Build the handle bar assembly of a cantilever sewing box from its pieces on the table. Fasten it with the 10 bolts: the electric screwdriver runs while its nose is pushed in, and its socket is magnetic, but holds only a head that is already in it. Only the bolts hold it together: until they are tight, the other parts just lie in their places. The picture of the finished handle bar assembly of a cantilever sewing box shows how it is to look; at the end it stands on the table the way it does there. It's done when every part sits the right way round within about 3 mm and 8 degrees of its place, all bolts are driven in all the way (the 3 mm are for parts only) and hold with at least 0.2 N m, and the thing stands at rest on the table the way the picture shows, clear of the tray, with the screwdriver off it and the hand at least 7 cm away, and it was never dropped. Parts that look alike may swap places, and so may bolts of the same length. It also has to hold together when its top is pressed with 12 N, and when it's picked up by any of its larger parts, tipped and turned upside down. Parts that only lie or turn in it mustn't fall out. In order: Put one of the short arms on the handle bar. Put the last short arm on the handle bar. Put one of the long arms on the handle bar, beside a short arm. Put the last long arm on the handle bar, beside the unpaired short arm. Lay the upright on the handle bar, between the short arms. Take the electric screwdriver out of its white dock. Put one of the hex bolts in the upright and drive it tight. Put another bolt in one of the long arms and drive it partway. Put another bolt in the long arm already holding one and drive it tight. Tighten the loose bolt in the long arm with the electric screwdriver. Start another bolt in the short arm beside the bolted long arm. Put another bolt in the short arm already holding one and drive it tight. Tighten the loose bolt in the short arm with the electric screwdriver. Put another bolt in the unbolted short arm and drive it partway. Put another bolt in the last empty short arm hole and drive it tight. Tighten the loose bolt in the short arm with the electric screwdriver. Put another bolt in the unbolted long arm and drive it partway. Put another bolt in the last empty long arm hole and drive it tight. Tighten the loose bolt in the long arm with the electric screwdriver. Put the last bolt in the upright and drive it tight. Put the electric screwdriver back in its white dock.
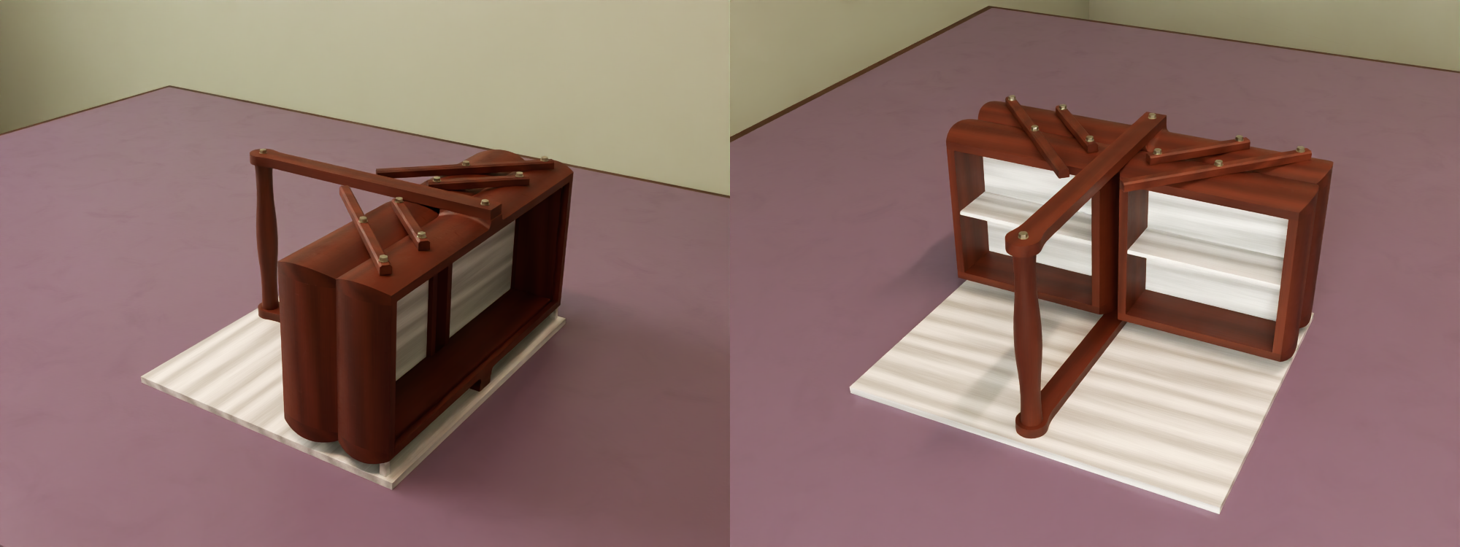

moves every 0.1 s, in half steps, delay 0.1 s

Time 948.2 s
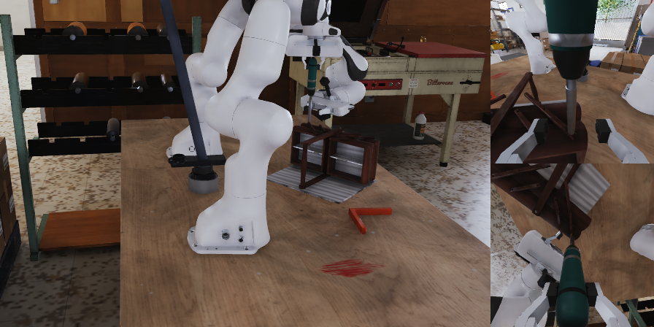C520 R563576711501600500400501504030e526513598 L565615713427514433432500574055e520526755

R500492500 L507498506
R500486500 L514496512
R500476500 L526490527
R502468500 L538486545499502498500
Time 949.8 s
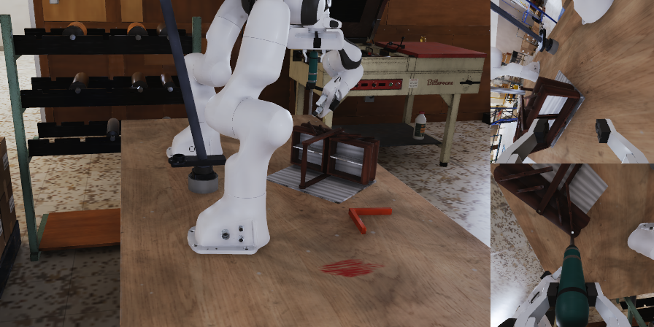C520 R564570712501600500400501504030e525513598 L574624752436551442501575566055e515526766

L503522552480534450460
L503520552481536452460
L501522552483538452460
L500522549485540453472
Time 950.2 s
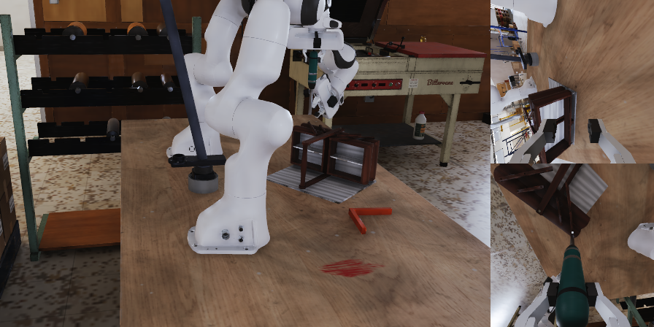C520 R564570712501600500400501504030e525513598 L575629762443563448539577550037e512524768

L500520549485542455500
L502520550487542455500
L504520550488544458500
L502522548490546458500
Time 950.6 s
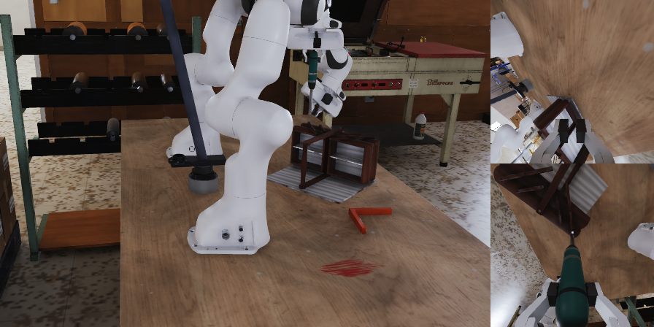C520 R564570712501600500400501504030e525513598 L575634774453577456578559519008e508522770

L502522550491548461500
L501522552491550461500
L504522550493550463500
L503522552495550464500
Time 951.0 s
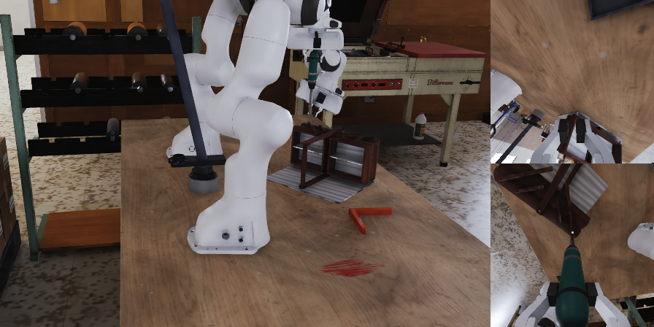C520 R564570712501600500400501504030e525513598 L576638785463586466593533483008e504521772

L501522552499552465500
L499522551500554467500
L501520552500556469500
L501520554502556469500
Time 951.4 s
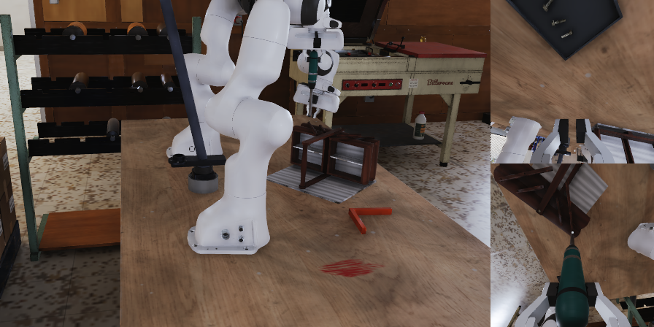C520 R564570712501600500400501504030e525513598 L576643795474594476584510446008e501521775

L501520552503556472500
L502522548505558472500
L502522550508558475500
L501522554510558476500
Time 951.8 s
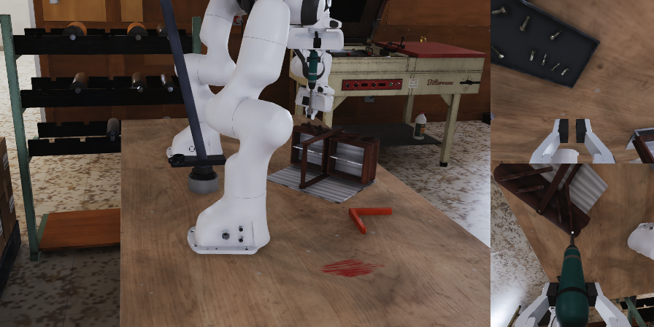C520 R564570712501600500400501504030e525513598 L577647805484598485559497419008e499522779

L503526561510556478500
L504530567511554482500
L503536563510542486500
L499540551506524491500
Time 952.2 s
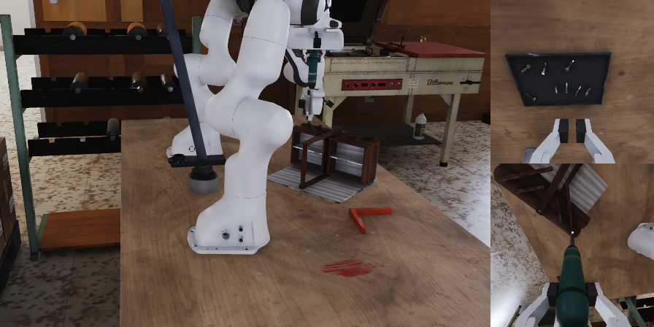C520 R564570711501600500400501504030e525513598 L578653819497600497514498401008e497525785

L498538532503510497500
L499530514502502499500
L500518500
hold
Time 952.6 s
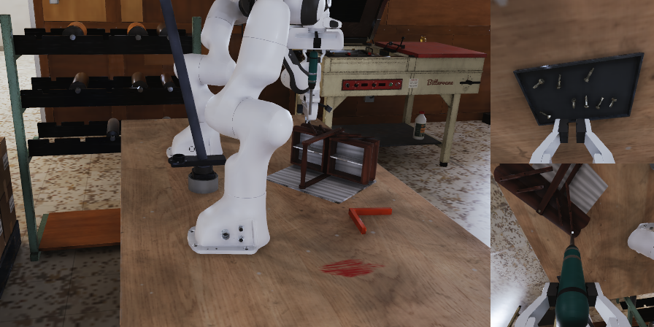C520 R564570712501600500400501504030e525513598 L578660825500600499507499400008e498531791

hold
L498500501500500500500
hold
L500500500
hold
